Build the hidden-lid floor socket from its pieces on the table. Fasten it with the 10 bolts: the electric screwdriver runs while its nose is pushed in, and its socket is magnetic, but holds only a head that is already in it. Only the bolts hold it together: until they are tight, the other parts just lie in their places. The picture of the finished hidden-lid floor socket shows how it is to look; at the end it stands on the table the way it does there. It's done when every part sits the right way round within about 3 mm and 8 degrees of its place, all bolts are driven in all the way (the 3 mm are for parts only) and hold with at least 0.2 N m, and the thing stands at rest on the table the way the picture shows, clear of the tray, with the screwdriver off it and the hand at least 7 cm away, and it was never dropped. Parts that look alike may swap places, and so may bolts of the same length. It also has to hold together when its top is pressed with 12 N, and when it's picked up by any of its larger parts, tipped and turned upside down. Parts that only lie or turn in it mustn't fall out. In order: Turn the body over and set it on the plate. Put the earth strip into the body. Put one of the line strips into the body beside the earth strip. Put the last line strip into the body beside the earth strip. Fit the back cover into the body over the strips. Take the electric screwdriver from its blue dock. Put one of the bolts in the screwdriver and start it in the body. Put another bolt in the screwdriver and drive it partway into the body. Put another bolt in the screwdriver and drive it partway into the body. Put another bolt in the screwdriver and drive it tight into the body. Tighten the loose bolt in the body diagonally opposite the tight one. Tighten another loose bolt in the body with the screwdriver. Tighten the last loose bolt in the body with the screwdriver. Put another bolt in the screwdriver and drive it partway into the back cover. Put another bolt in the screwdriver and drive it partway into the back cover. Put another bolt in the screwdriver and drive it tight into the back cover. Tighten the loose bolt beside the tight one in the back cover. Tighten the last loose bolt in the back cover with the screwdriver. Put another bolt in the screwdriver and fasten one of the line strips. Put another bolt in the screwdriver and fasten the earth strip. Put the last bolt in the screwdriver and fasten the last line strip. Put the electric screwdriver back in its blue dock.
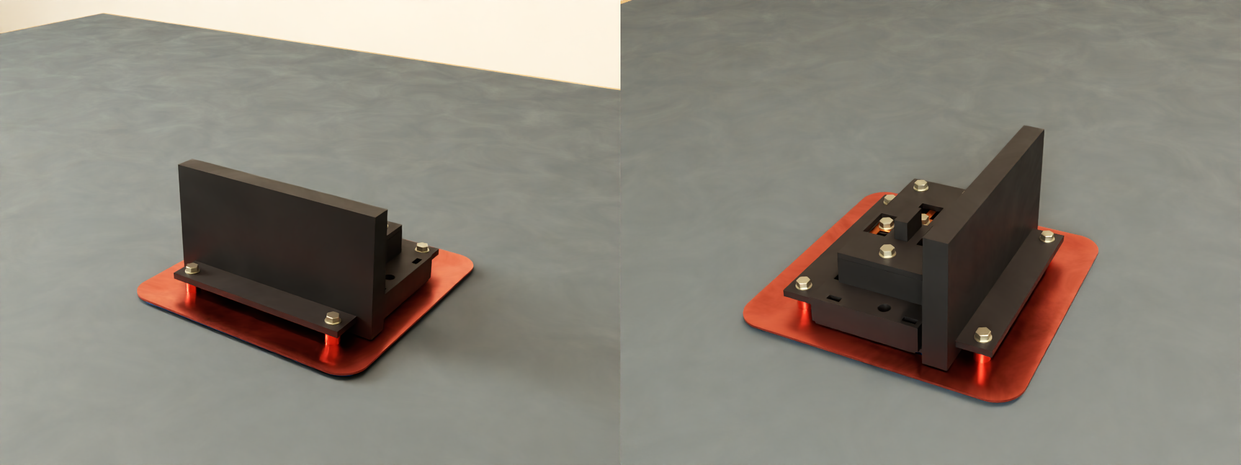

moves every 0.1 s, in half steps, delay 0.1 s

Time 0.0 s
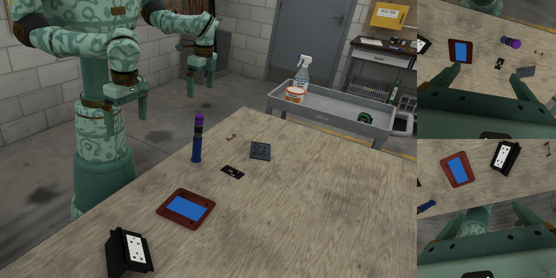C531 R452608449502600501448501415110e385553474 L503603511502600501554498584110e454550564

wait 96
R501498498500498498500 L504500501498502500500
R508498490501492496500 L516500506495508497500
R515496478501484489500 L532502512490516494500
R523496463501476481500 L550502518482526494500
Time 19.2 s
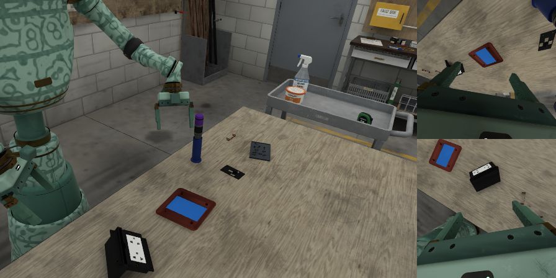C531 R411641399550586509518500402110e315592412 L484640508515586452596498528110e428591589

Re498530484 Le515530509
Re497530482 Le515530509
Re499530482 Le517530508
Re501530481 Le516530506
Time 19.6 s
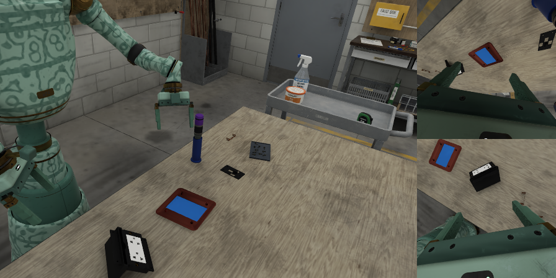C531 R411641399550586509518500402110e315598409 L484640508515586452596498528110e431598591

Re501530481 Le516530506
Re501528481 Le518528506
Re503530481 Le520528507
R500498500e503530479 Le520530505
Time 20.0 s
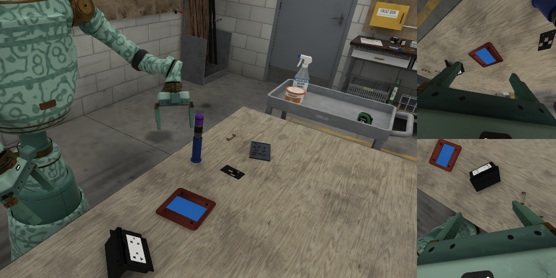C531 R411641399550586509518500402110e315605405 L484639508515586452596498528110e434604593

Re505530478 Le522530505
Re505528478 Le522528505
Re506528476 Le524528504
Re506528476 Le524528504
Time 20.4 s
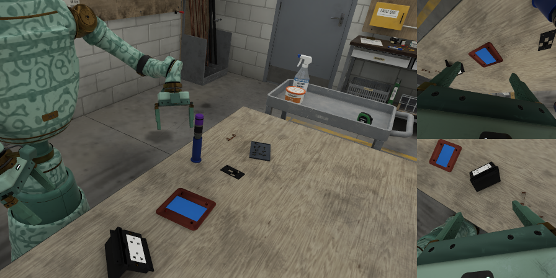C531 R411641399550586509518500402110e316611400 L484640508516586452596498528110e438610594

Re506528476 Le526528504
Re508528475 Le526526504
Re508526475 Le526526504
Re508524475 Le527526501
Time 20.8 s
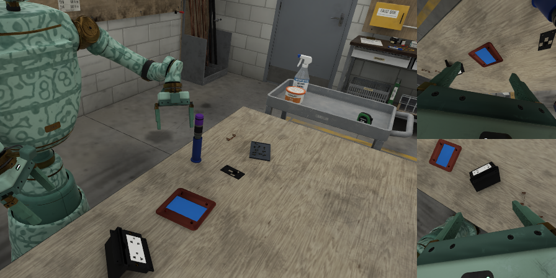C531 R411641399550586509518500402110e317616396 L484639508515586452596498528110e443616594

Re508524475 Le527524501
Re510524477 Le525522502
Re510522477 Le525522502
Re509520477 Le525520500
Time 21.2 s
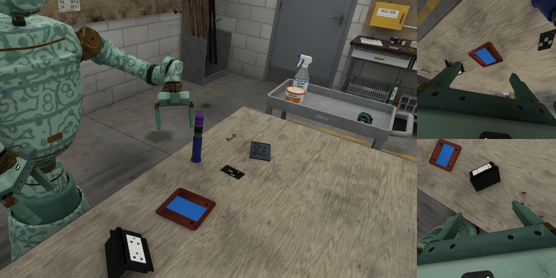C531 R411641399550586509518500402110e319621391 L484639508516586452596498528110e448621595

R498500500e509518479 Le523518500
Re510518481 L498500500e520518499
Re510516483 Le520516499
Re510514483 Le518516497
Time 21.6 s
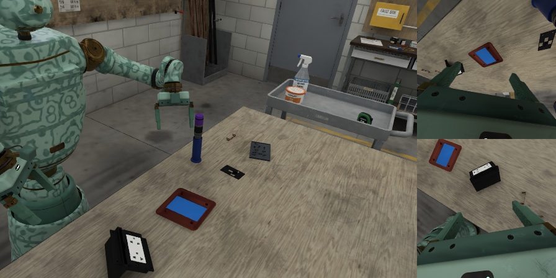C531 R411641399550586509518500402110e321625387 L484639508516586452596498528110e453625595

Re511514485 Le518514497
R500500500e509514485 Le516514498
hold
Re509512487 L500502500e514512497
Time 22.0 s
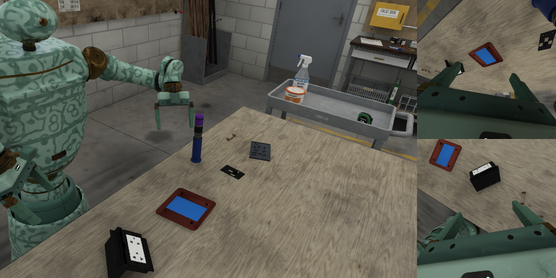C531 R411641399550586509518500402110e323628383 L484640508516586452596498528110e457628594

Re511514487 Le517514496
R500504500
Re508508490 Le514508497
hold
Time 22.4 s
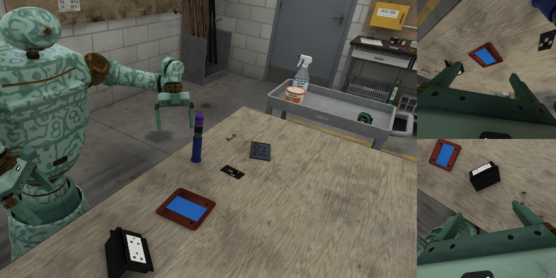C531 R412641399550586510518500402110e325630381 L484640508515586452596498528110e460630594

Re508510490 Le512510497
R502500500
hold
Re503504495 Le506504499
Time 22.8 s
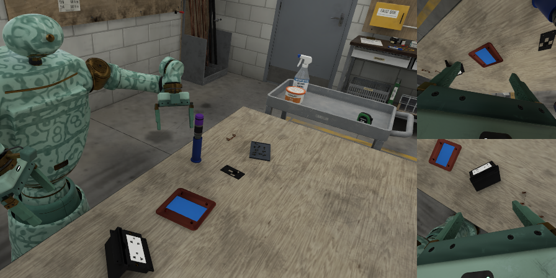C531 R411641399550586510518500402110e326632379 L484640508515586452596498528110e462631593

L498502500
R500502500
hold
hold
